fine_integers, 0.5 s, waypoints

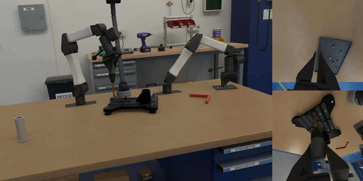R 213 -100 991, 24 31 -92, -80 60 0, 37. L 162 672 793, 6 1 -100, -95 31 -5, 11. Camera 1686 -300 1251, -94 22 -26, 24 97 -6
21282,-9955,99067,-12311,24789,2521,3740,16165,67244,79262,-18116,25036,-449,1110

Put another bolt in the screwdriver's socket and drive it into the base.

21272,-9976,99068,-12313,24798,2515,2740,9154,68394,78667,-18974,24996,-9,1110
